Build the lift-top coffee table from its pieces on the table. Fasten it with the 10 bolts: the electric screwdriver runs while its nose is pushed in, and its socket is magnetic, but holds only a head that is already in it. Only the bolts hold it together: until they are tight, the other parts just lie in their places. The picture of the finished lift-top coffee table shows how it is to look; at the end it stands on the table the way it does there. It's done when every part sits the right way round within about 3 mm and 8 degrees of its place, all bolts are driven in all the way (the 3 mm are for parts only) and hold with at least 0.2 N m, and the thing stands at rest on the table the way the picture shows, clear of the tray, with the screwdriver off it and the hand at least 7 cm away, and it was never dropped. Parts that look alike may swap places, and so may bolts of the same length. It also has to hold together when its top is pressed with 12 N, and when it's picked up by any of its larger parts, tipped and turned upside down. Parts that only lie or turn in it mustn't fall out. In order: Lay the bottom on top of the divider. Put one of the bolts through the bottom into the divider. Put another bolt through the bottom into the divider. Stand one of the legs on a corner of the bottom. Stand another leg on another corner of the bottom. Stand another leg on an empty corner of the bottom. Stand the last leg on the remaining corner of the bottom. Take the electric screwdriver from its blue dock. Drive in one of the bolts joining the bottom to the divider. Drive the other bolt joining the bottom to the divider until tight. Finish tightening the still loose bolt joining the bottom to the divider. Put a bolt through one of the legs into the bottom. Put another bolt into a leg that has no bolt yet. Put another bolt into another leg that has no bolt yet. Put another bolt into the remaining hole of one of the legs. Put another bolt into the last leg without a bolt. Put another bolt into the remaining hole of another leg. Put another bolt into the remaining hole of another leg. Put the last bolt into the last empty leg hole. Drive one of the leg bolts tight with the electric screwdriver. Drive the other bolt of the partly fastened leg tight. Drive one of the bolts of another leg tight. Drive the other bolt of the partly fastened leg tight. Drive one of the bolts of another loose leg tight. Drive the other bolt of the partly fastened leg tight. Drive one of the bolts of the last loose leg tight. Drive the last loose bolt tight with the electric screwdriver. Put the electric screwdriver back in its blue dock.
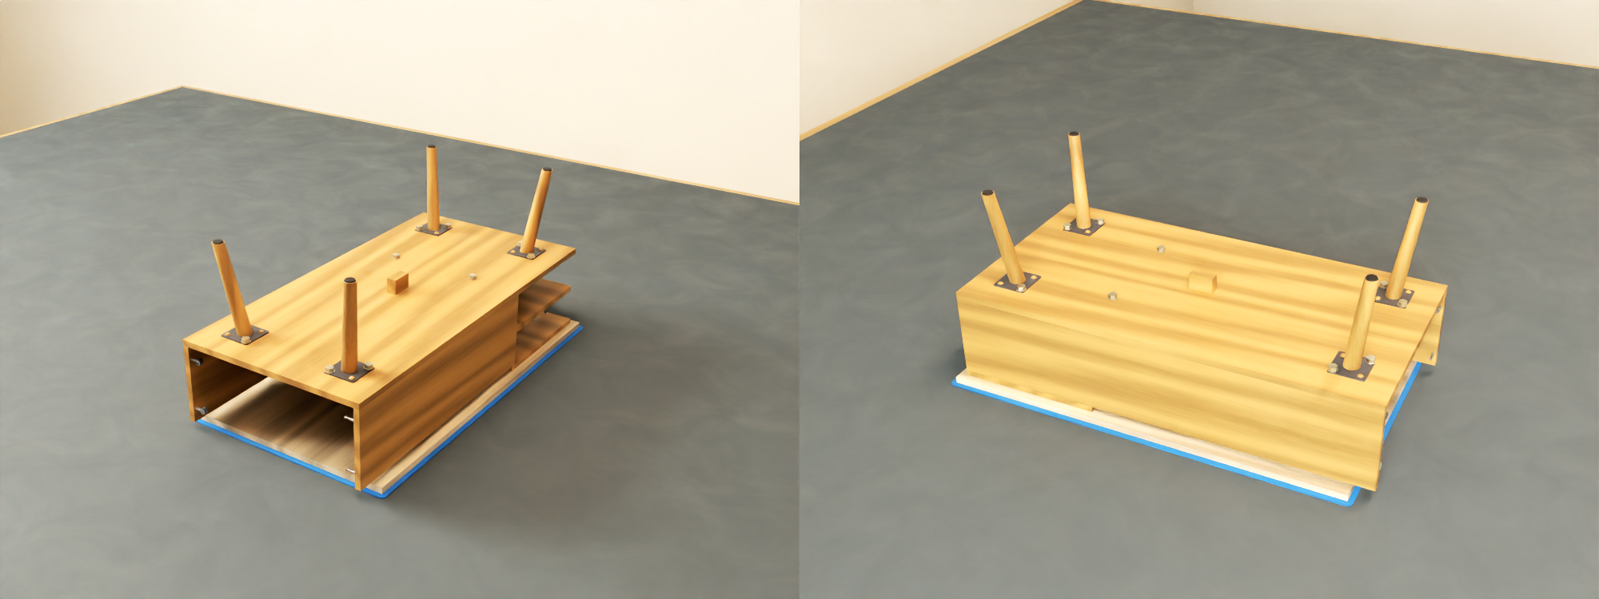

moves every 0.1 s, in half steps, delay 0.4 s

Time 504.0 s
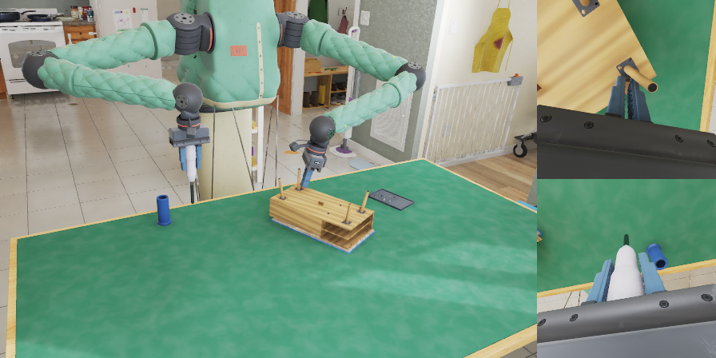C525 R443640562500600500411500455035e324574603 L534672606477597501489496599006e638589689

hold
L500498504
L497498504
L498498501
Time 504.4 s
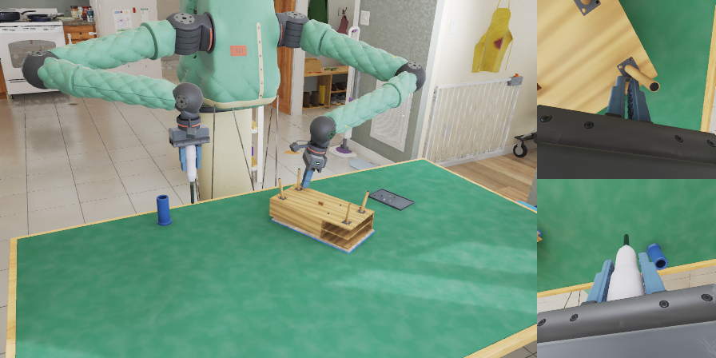C525 R443640562500600500411500455035e324574603 L534672606477597501489496599006e638590689

L501500502
hold
hold
L501498502
